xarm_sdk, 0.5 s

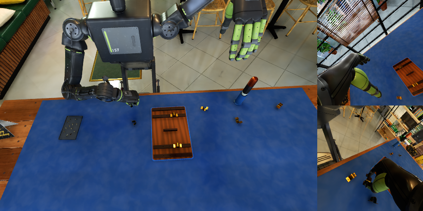R 273 13 77, -1 1 -100, -38 92 1, 7, tips 16 32 124, 16 62 125, 7 45 65, -10 42 58, -22 41 53. L 387 362 537, 0 -1 -100, -100 0 0, 96, tips 15 12 123, 21 -106 124, 4 -106 125, -13 -107 122, -28 -104 102. Base. Camera 769 155 824, -53 0 -85, 4 100 -2
right.set_servo_cartesian([272.8, 13.4, 76.6, 179.3, -0.6, -157.6])
right.set_gripper_position(59)
right.move_thumb(15.5, 31.6, 124.3)
right.move_index(15.8, 61.8, 125.3)
right.move_middle(6.5, 44.8, 65.1)
right.move_ring(-9.7, 41.6, 58.5)
right.move_little(-21.6, 40.8, 53.1)
left.set_servo_cartesian([387.0, 362.4, 537.1, -180.0, -0.3, -90.1])
left.set_gripper_position(850)
left.move_thumb(15.0, 12.0, 123.1)
left.move_index(21.1, -105.7, 124.2)
left.move_middle(4.0, -106.2, 125.3)
left.move_ring(-12.6, -106.9, 121.5)
left.move_little(-28.2, -104.4, 102.2)
base.move(0.0, 0.0, 0.0)

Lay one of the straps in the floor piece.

right.set_servo_cartesian([278.7, 125.5, 68.3, 179.3, -0.2, -172.4])
right.set_gripper_position(0)
right.move_thumb(15.3, 36.1, 123.0)
right.move_index(16.0, 57.4, 123.9)
right.move_middle(6.5, 44.8, 65.0)
right.move_ring(-9.8, 41.0, 59.0)
right.move_little(-21.4, 40.8, 53.0)
left.set_servo_cartesian([386.9, 362.3, 537.2, -180.0, -0.3, -90.1])
base.move(-0.1, 0.0, 0.0)
